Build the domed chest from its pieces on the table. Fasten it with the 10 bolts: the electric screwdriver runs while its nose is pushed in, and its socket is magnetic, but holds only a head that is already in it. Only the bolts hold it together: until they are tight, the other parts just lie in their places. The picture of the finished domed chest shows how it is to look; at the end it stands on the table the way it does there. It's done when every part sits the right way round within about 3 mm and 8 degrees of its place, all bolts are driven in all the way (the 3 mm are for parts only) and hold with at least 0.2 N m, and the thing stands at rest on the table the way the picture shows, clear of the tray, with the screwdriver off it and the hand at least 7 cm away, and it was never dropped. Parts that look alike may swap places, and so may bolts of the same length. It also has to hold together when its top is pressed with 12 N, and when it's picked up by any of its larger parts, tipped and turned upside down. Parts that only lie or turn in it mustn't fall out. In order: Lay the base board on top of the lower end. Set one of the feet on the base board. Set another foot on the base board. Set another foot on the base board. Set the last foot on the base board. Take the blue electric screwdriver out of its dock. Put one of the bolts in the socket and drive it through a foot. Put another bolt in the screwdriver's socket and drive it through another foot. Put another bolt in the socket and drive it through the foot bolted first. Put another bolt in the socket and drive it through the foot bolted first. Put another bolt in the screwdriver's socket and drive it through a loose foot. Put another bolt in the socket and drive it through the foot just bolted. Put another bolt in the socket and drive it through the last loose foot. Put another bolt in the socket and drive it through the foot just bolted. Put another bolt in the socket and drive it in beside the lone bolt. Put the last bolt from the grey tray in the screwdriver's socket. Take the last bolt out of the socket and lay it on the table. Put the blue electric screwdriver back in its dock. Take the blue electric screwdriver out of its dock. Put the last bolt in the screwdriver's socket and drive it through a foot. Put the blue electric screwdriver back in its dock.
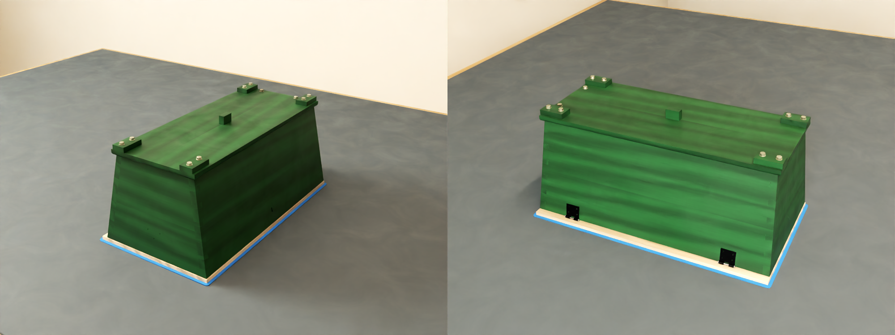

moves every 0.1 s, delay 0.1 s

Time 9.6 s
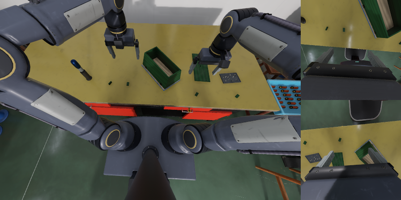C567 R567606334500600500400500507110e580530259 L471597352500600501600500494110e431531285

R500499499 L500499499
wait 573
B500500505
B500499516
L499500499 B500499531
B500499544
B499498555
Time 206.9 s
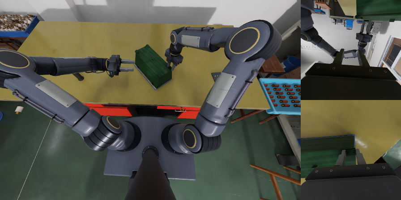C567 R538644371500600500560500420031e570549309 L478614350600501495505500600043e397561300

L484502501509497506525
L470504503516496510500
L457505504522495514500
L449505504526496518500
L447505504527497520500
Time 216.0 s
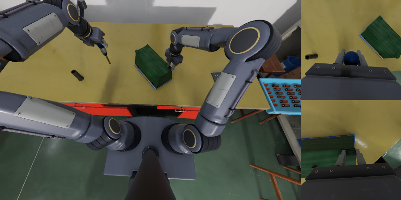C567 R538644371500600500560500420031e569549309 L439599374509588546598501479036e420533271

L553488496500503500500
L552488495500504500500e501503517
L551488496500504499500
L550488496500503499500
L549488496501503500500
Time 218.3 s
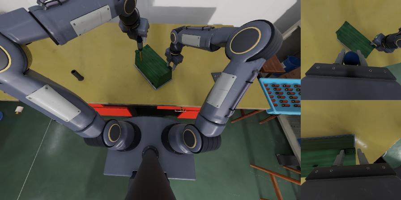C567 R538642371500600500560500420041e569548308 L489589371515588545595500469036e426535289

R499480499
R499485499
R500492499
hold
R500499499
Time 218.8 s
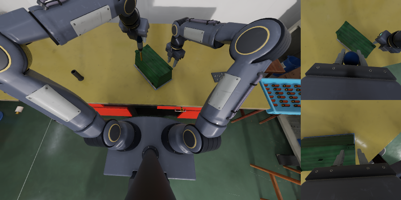C567 R537634371500600500560500420041e570546306 L489589371515588545595500469036e426535289

hold
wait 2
B500497498
B502488494
B503477489
B504466484
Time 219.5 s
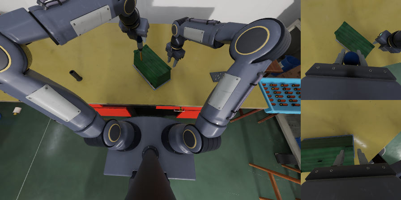C567 R540633371500600500559500419041e571546306 L492589371515588545595500468036e427535289

B505456479
B506447475
B507442473
B507436470
B507437470
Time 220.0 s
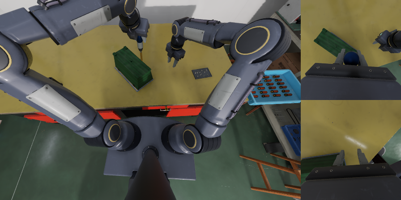C566 R544632377500600500559500419041e571544311 L496588377515588545595500468036e428534294

B507437470
B506437470
B506442472
B506449476
B505458480
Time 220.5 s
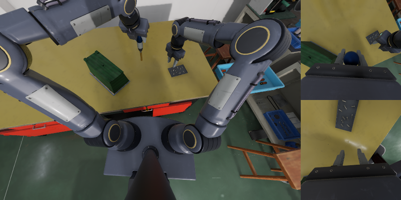C568 R541633371500600500559500419041e569546306 L493589371515588545595500468036e426535289

B503469485
B502481490
B501491495
hold
hold
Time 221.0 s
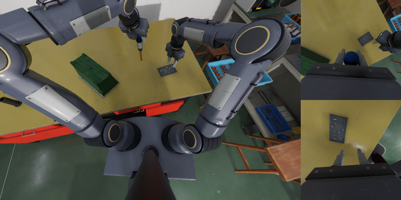C567 R535634373500600500561500421041e568546308 L487589372514588545596500471036e425535288

hold
hold
hold
hold
hold
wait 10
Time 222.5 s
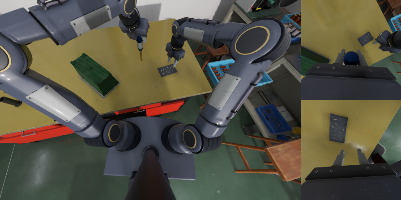C567 R535634373500600500561500421041e569546308 L487589372514588545596500470036e426535288

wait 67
R500496499
R500491500500499500500
R501490505500496500500
R503494510500492500500
R505507516500487500500
R506521521501483500468
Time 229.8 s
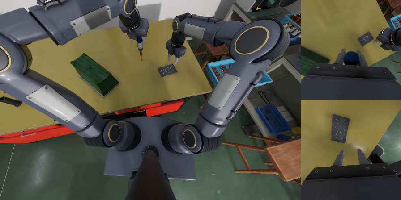C567 R536631375500600500566500425041e569547309 L487589372514588545596500471036e426535288

R507532524501482500500
R507537524500482500500
R507539523500482500500
R506540522501482500500
R506541521501484500500
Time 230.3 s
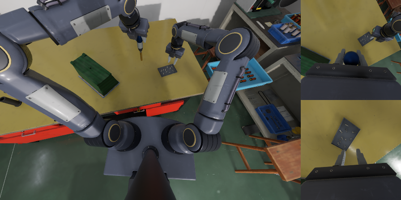C567 R539648388500600499587499451027e569560322 L487589372514588545596500471036e426535288

R505540519501486500500
R504538514501489500500
R502533508501493500500
R501524503
R501514500
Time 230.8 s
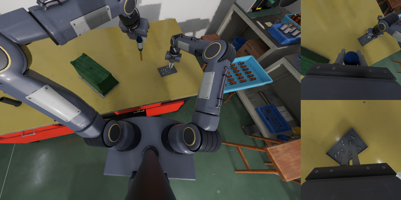C567 R542669397500600500596500473007e568577331 L487589372514588545596500471036e425535288

R501506499
R500501499
hold
hold
hold
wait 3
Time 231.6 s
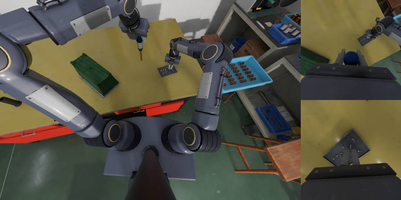C567 R542673397500600500596500473007e568579332 L487589372514588545596500470036e425535288

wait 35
R501500500
hold
R501501501
R501502503
R501503503
R500504501500501500500
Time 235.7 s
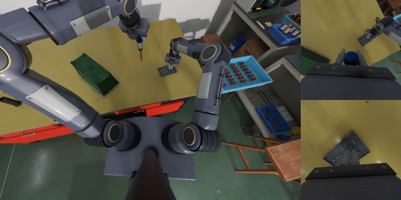C567 R542674399500600500596500473007e568580333 L487589372514588545596500471036e426535288

R500505500
R500505500
R501504500
R500502499
hold
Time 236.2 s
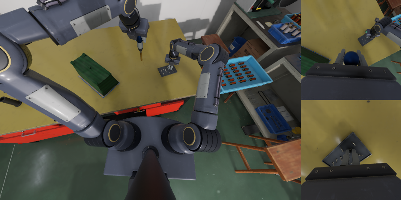C567 R542677399500600500596500472007e567582334 L487589372514588545596500470036e426535288

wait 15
R500500499500500500492
hold
hold
hold
R501497499 L502498498
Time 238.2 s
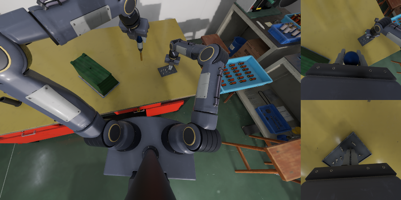C567 R542677399500600500596500472002e567583334 L487589372514588545596500471036e426535288

R501491499500502500500 L508497496500498500500
R500483498500506502500 L516495493500497500500
R498474494500515505500 L529494489500495500500
R497470490499525508500 L540493485500492500500
R497473487497534511500 L547493482500491500500
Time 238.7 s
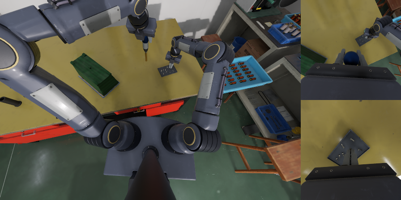C567 R538668395495600500590504456002e565577329 L493587366512588546597500476036e425534289

R496478485494541513500 L548494481500491500500
R495481484492543514500 L548495482501491500500
R495483483490543514500 L543496483501492500500
R495485483488541514500 L532499486500494500500
R495485484487540514500 L522501489500496500500
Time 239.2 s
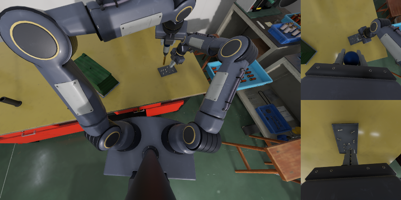C567 R539658390471596500532510406002e577567324 L522586360503588547600500493036e447536299

R495486484484540514500 L512503493500497499500
R496486484482540514500 L505504496
R495487484480538514500
R494486484478537514500
R495485484476536515500
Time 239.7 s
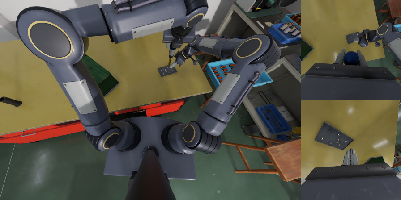C567 R537651382447585501460476411002e585561316 L527588358502588547600499496036e453536300

R495485484474534515500
R496486484472533515500
R496486485471531514500
R496486484469529515500
R495485484468528515500
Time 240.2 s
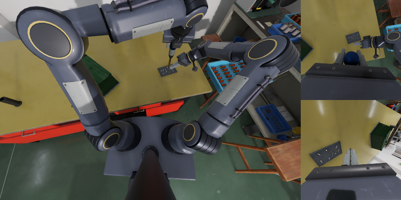C567 R535644373427568501434429475002e589558310 L527588358502588547600499496036e453536300

R496485484466526515500
R495484484465524515500
R495485484464522515500
R495484483462521515500
R495483483461518515500
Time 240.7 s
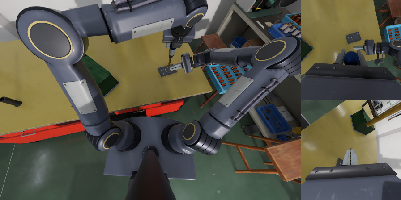C567 R533636365411546502462425554002e592556306 L527588358502588547600499496036e453536300

R495484484461516515500
R494485483459515515500
R492485484462512515500
R488488487466509513500
R487492491474506510500
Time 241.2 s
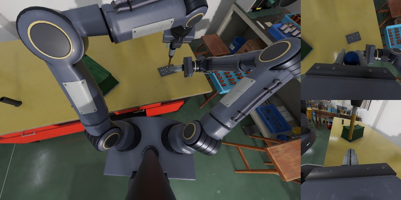C567 R530628357402522503498479598002e594555304 L527588358502588547600499496036e453536300

R487496494484503506500
R490498496493501503500
hold
hold
hold
